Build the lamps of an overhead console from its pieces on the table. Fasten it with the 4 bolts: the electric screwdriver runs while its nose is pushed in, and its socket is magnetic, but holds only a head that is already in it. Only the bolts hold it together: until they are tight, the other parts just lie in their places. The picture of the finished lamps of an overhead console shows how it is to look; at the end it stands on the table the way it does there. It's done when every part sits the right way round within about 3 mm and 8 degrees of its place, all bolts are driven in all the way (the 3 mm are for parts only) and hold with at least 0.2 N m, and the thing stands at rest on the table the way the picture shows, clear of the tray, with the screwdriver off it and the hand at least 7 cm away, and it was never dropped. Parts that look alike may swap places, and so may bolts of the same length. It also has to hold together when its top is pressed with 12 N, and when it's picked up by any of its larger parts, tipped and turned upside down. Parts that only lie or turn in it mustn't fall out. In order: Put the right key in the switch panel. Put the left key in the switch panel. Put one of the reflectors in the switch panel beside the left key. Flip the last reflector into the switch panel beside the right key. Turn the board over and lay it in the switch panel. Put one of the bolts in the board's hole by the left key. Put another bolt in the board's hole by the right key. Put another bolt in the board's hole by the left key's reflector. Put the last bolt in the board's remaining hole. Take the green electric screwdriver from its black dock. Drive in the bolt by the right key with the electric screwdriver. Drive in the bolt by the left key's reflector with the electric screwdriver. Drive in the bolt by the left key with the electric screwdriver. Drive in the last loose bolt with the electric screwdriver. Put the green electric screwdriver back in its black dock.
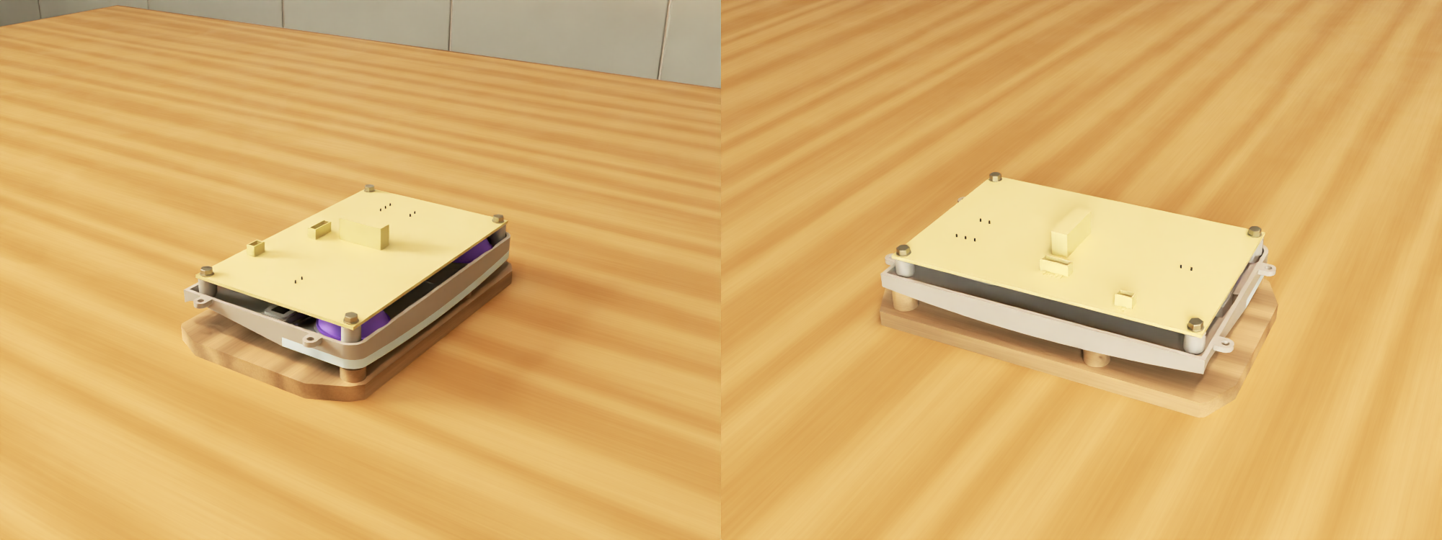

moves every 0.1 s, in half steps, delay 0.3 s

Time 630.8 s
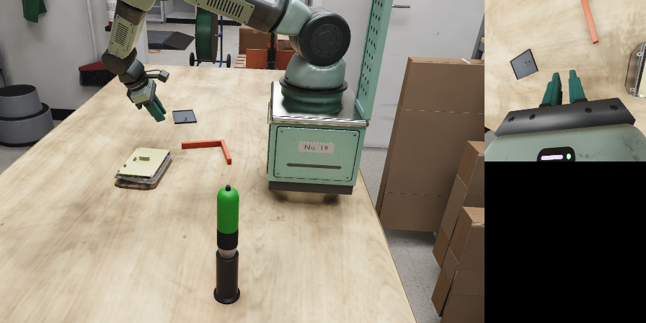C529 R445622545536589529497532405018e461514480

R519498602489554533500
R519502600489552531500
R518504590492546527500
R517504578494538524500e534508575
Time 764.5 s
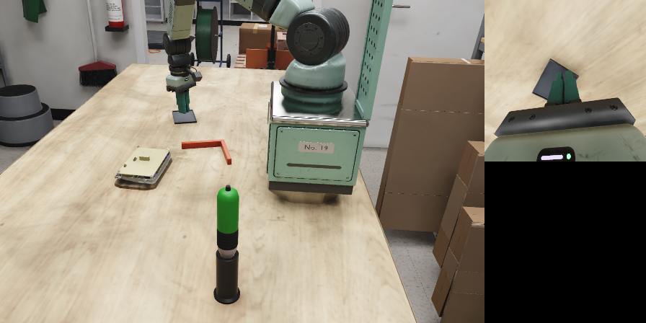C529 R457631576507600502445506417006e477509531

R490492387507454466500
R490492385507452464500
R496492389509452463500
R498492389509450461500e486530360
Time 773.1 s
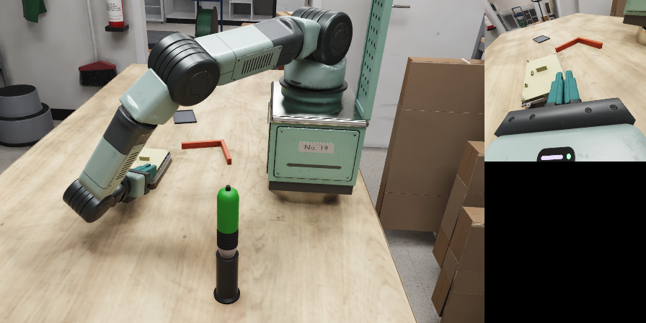C529 R448630473536522591593499463006e476552427

hold
hold
hold
hold
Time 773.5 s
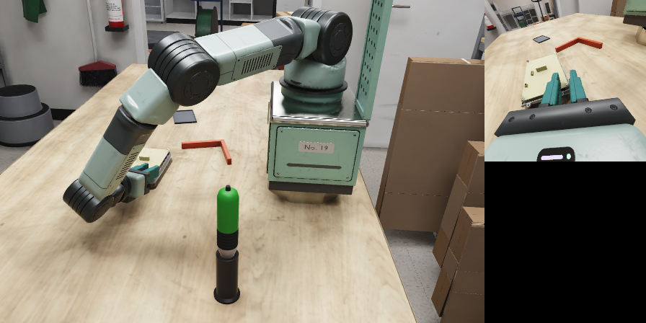C529 R448630473536522591593499463020e476552427

hold
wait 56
R500496500
R502488500
R502480498
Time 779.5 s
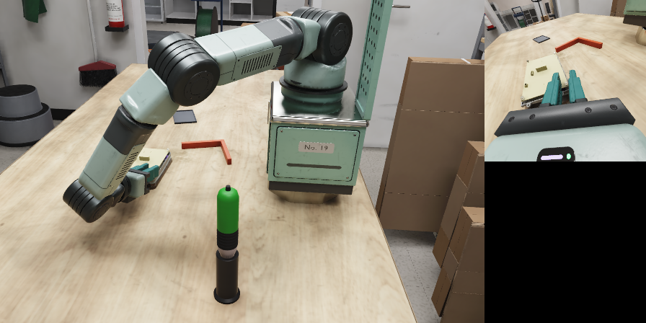C529 R448630473536522591593499463018e476552427

R503474494498498502505
R505466484495496506500
R512458473491492509500
R524452456483488515500
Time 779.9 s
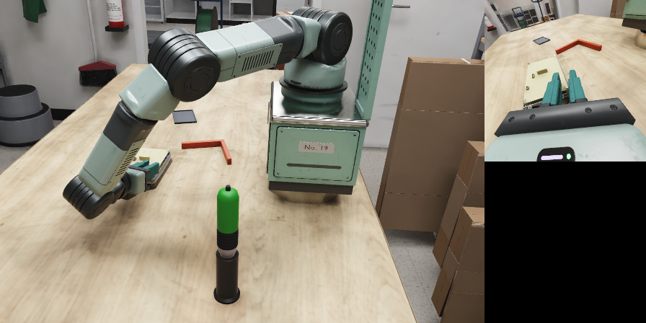C529 R449627473536522591593499463018e476550427

R535452439476486520505
R541454421470484523500
R542458411466482525505
R544456405462480525500
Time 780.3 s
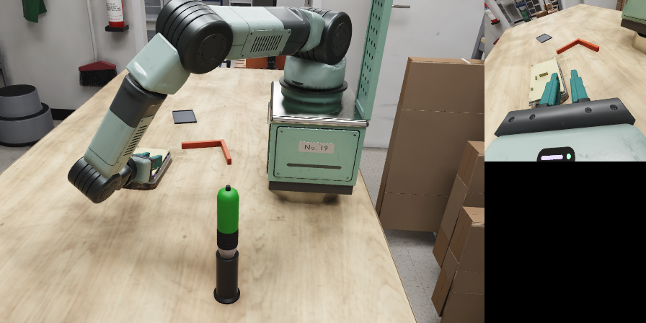C529 R452618466528533590595504469028e482536422

R546456406458482522505
R544456405456484518500
R544458403457486514505e574404524
R549458398455486510500
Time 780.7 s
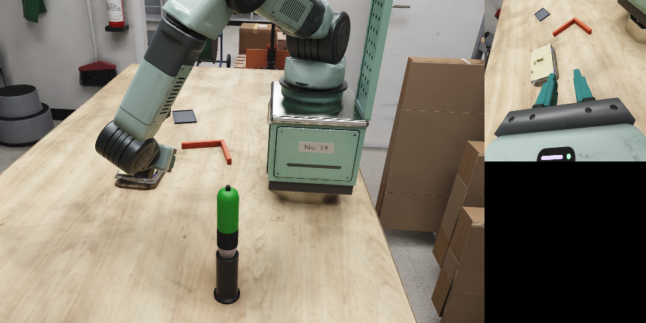C529 R461609448508558581597515480038e498511417

R549458398455486508504
R551456398455488504500
R553456400456490500505
R557454403458490496500
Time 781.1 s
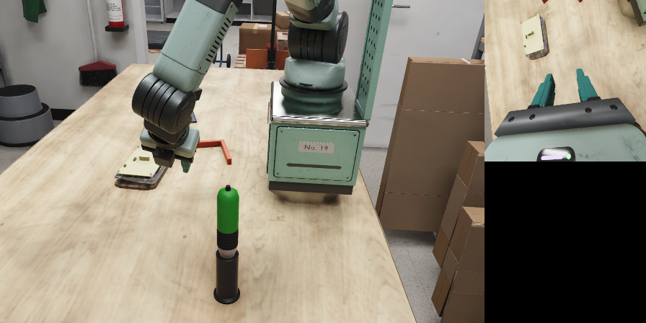C529 R470600428493581559597520485047e513491421

R559452403458490492504
R563454403461492489500
R560458407465492489500
R553468416471494487500
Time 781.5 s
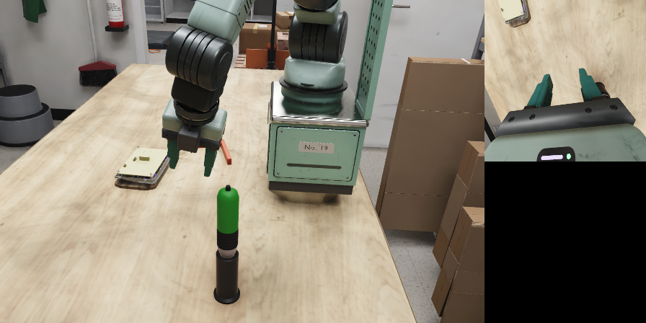C529 R482591407489594531598516487056e522478431

R544478428475494488504
R530490450483496490500
R523496468487498493500
R513502485
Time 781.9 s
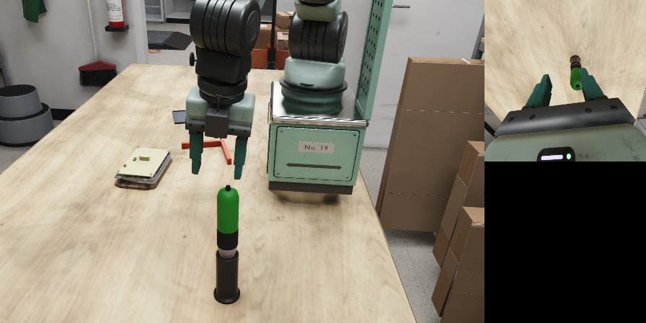C529 R493583389496600508599505489060e525472438

R506504495
R502506498
hold
hold
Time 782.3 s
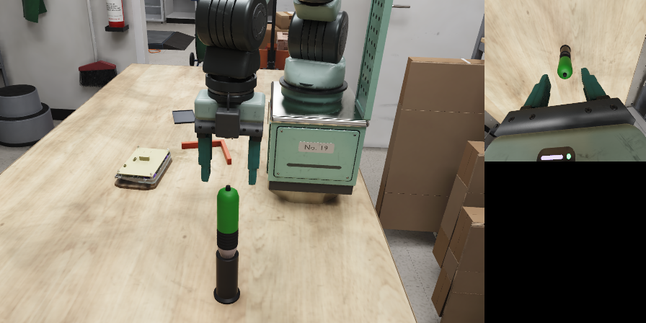C529 R497582382500600500600500491060e525471439

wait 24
R500502500500498500503
R500506500
R498518500500500500497
R498530500
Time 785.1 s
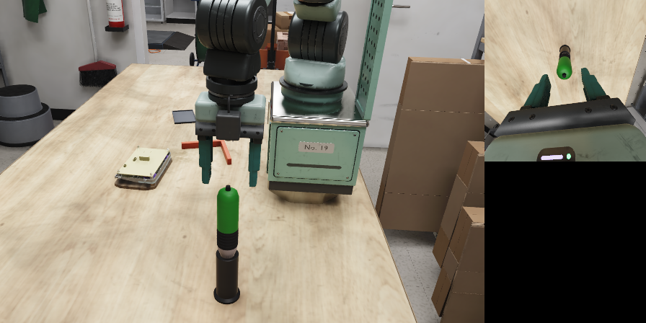C529 R497583382500600500600500491060e525472439

R498544500500500498491e494518475
R500552498
R500556498500500500497
R498556498
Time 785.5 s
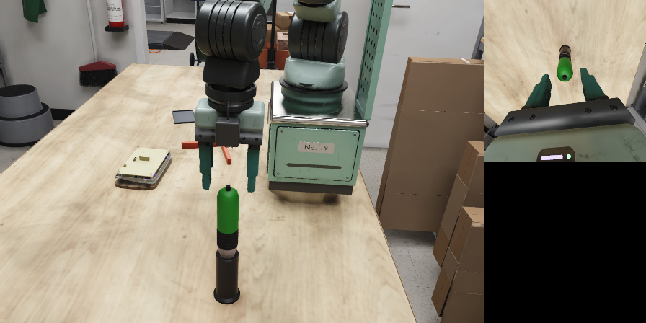C529 R497586382500600500600500491057e524473437

R496550498
R496542500
R498530500498500500496
R500520500
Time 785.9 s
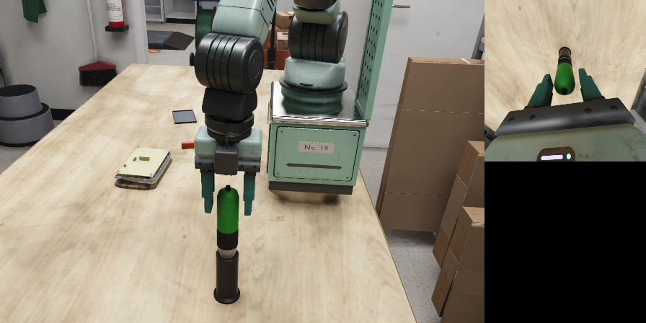C529 R497597382500600500600500491051e522478431

R500510498
R500506500
hold
hold
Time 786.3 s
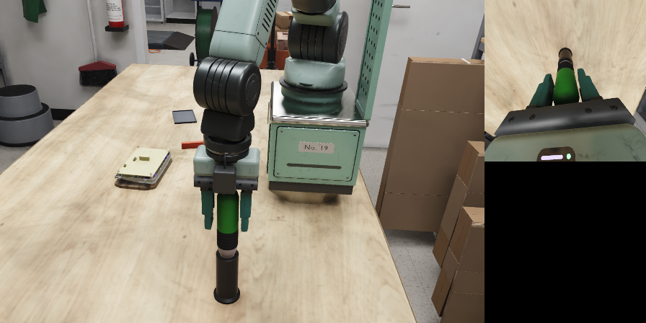C529 R496604382500600499600500491047e519482428

R500500500500500500503
hold
R500500500500500500496
hold
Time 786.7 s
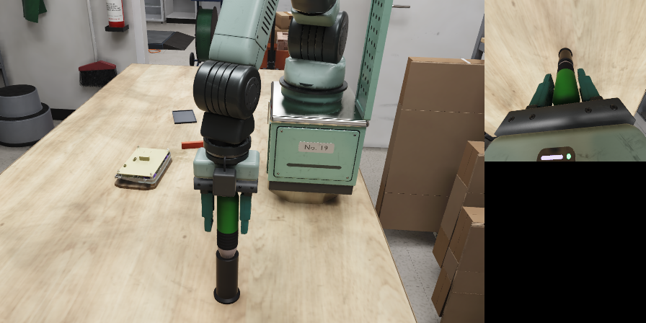C529 R496605382500600499600500491047e519482427

hold
hold
hold
hold
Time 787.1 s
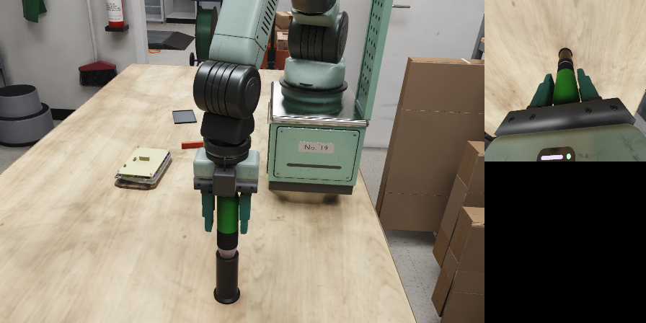C529 R496605382500600499600500491046e519482427

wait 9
R502500500
hold
R502500502
R500502502
R500504500
R500506500
R500506500
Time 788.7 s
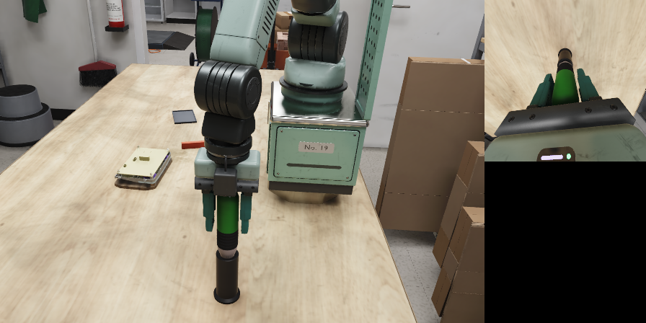C529 R497605382500600499600500491046e519482427

R502506500
R502506500
R500500500
hold
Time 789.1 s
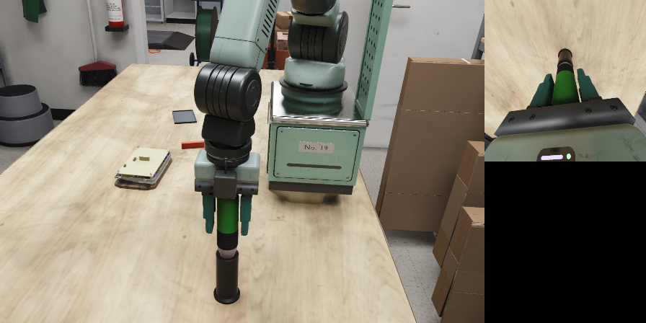C529 R497606382500600499600500491046e519483427

R500500500
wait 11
R500500500500500500460
R502500500500500500460
R502500500500500500460
hold
R502500500500500500490
R502500500500500498490
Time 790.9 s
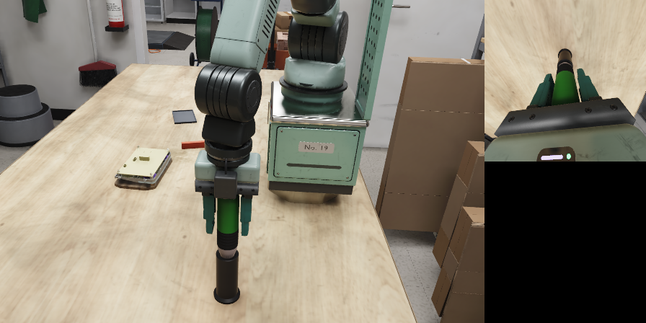C529 R497606382500600499600500491045e519483427

R502500500500500498490
hold
hold
hold
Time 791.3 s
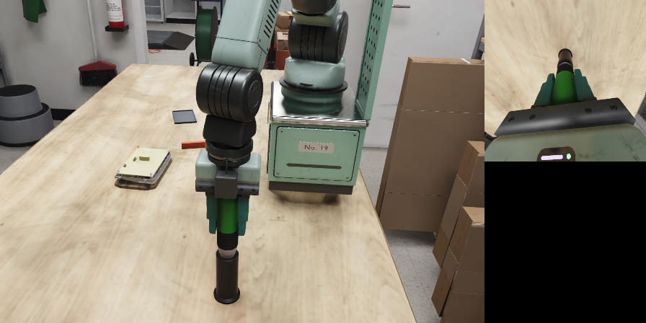C529 R497606382500600499600500491036e519483427

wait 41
R502494500
R500484500
R500466500
R498444500
R500422500
R498406500
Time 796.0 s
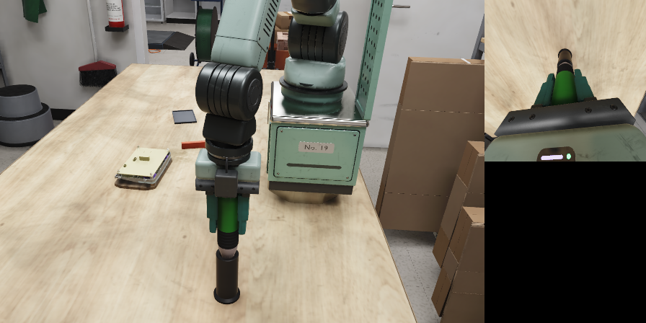C529 R497605382500600499600500491036e519482427

R498402502
R496404504
R489418513500498500500
R478432524
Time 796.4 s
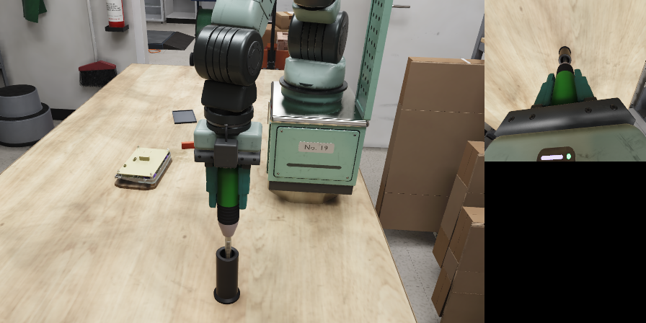C529 R497591382501600499600499491036e522475435

R464454545500498500500
R454476564500496500500
R441496579
R432508585502496500500
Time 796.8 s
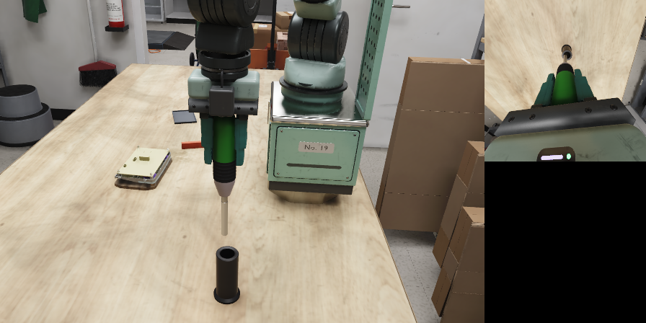C529 R494573385501600499600499492036e525468444

R426512588502496500500
R426512592502494500500
R430512592500494500500
R434512593500494502500e480498524
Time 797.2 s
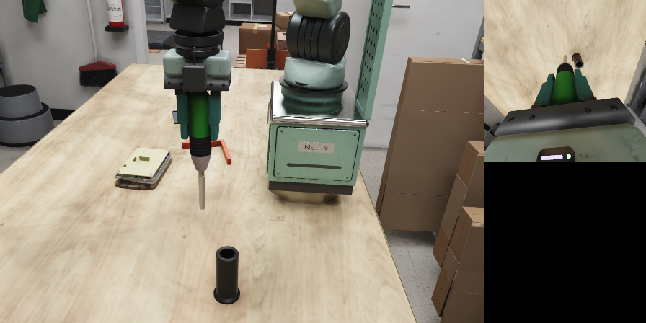C529 R483572400501600499600499494036e523465453

R432512592500496502500
R430512594502496500500
R426512594502494500500
R424512590500494500500
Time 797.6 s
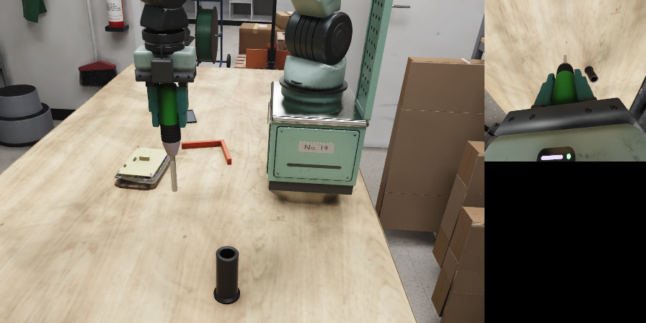C529 R469575419500600499600500498036e518464459

R424512588500494500500
R427510584500496500500
R424510586500496500500
R428510586500496500500
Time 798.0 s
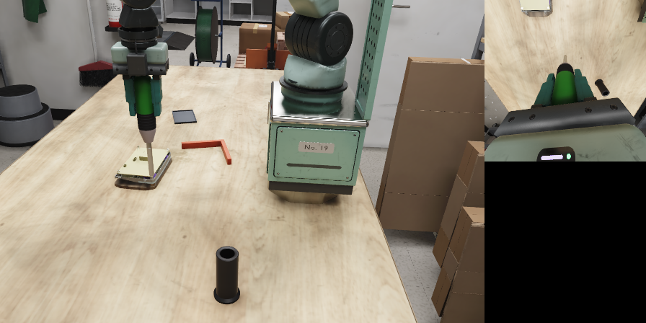C529 R454578438500600500600500502036e510466464

R438512585502496502500
R444512586502496502500
R456516572500496500500
R463522559
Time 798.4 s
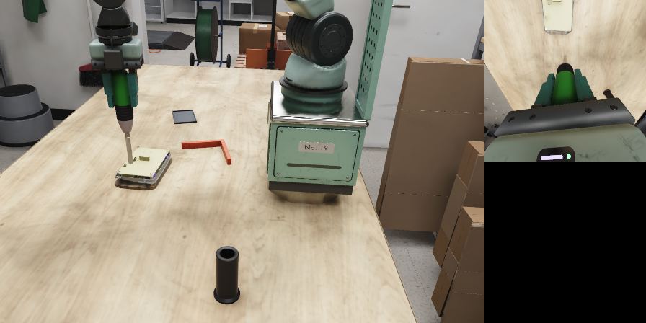C529 R439580456501600500600499506036e500470470

R474526540500498500500e471520508
R484524527
R493518511
R496512504
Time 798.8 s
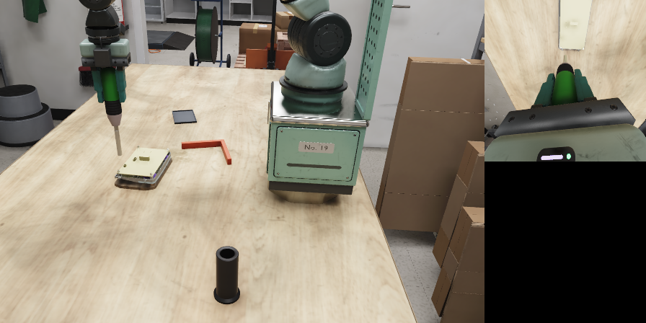C529 R429584472500600500600500508036e492474476

R498506500
hold
hold
hold
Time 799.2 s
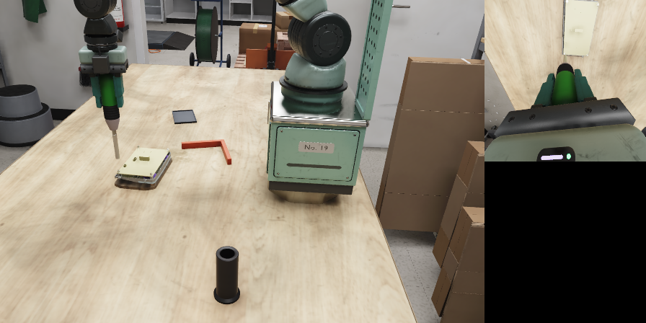C529 R427589475500600500600500509036e488477476

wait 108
R500500500
R502504500
R502512500
R502520502
R500524502
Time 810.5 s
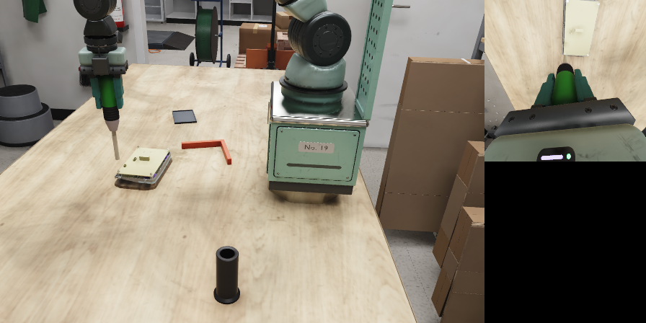C529 R427589475500600500600500509036e488477476

R498524500498500500500
R498518498
R498510500
R500504500
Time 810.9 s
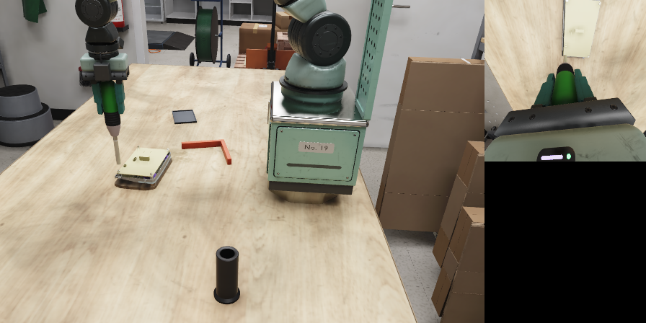C529 R427593475500600500600500509036e486479476

hold
R500500500
hold
hold
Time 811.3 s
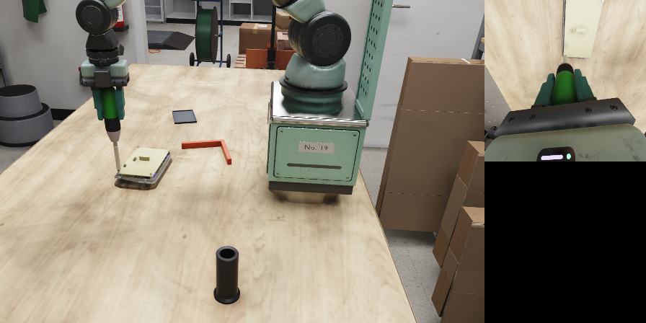C529 R427596475500600499600500509036e484480476

hold
hold
hold
hold
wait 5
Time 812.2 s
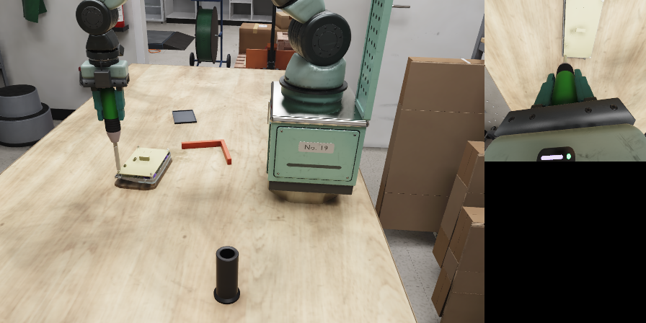C529 R427596475500600499600500509036e484480476

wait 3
R500498502
R498498504498500500500
hold
R498502500
R500504498
R502504500
R500498500
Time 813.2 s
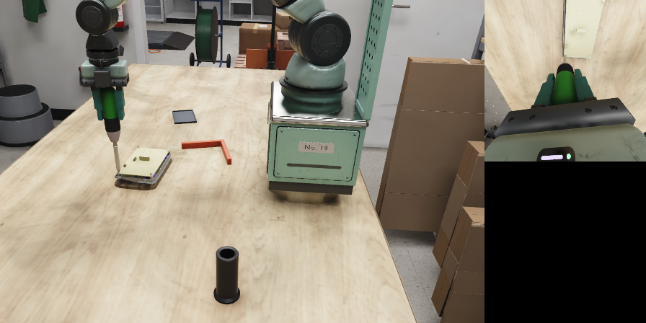C529 R426596476500600498600500509036e484481477

hold
hold
hold
hold
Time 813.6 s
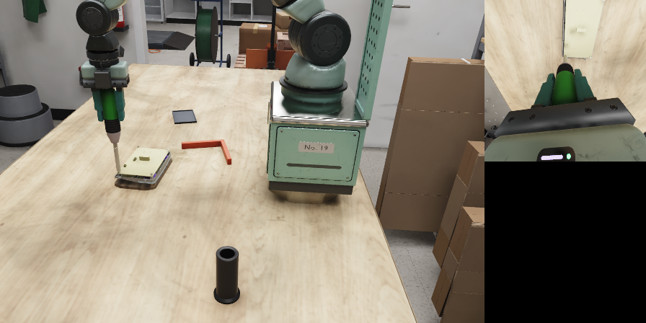C529 R426597476500600498600500509036e484481477

hold
hold
hold
hold
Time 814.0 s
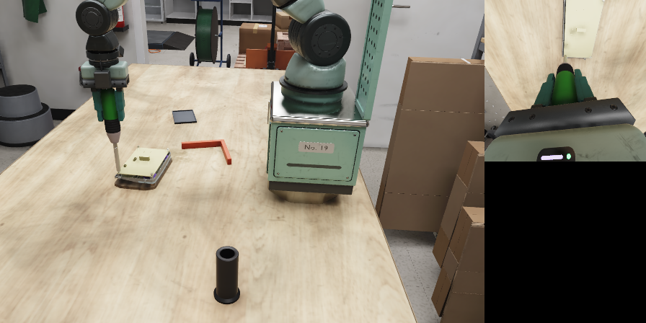C529 R426597476501600498600500509036e484481477

hold
hold
hold
hold
hold
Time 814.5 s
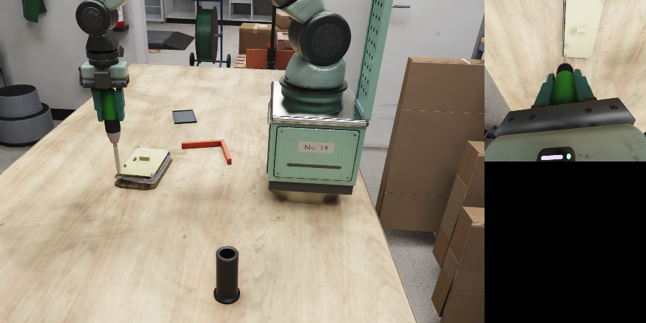C529 R426597476501600498600500509036e484481477

hold
hold
hold
hold
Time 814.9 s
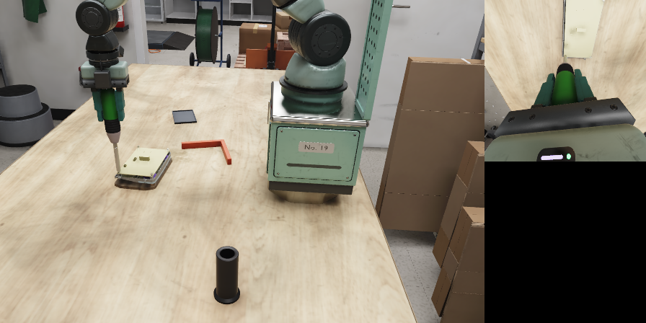C529 R426597476501600498600500509036e484481477

hold
hold
hold
hold
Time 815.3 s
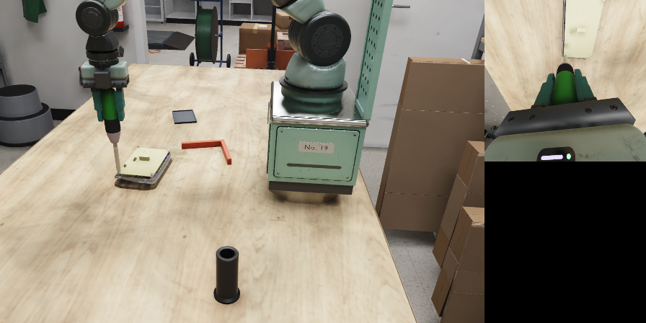C529 R426597476501600498600500509036e484481477

R500498502
R500504502
R500508502
R500512500
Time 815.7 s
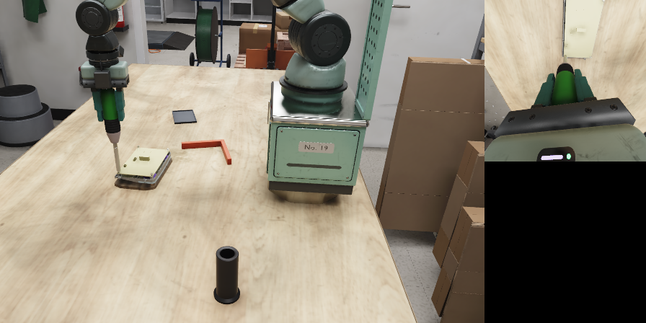C529 R426597476501600498600500509036e484481477

R500512500
R502514500
R502516500
R502516500
